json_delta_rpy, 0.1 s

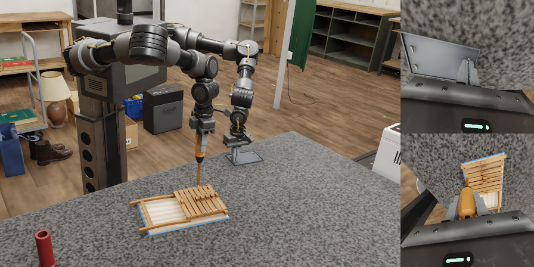R 497 -141 207, -2 -3 -100, 78 -62 0, 31. L 507 163 15, 0 0 -100, -61 -79 0, 2. Base. Camera 1051 -1158 829, -43 79 -44, 86 50 5

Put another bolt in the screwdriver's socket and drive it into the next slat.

{"right": {"grip": 0.00}, "left": {"grip": 0.00}}
